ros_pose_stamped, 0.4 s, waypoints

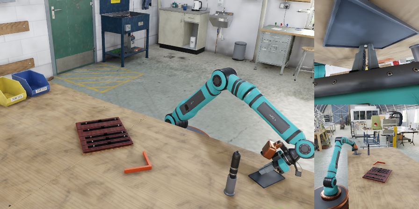R 469 686 19, 23 -67 -70, 95 31 1, 7. Base. Camera 1671 808 858, -77 -47 -43, -54 84 5
pose: {position: {x: 0.4692, y: 0.6863, z: 0.0186}, orientation: {x: 0.542, y: 0.747, z: -0.221, w: 0.314}}
gripper: {position: 0.0066}
base: {forward: 0.0000, left: 0.0000, turn_left: 0.000}

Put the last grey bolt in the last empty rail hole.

pose: {position: {x: 0.4554, y: 0.6966, z: 0.0298}, orientation: {x: 0.470, y: 0.823, z: -0.153, w: 0.278}}
gripper: {position: 0.0072}
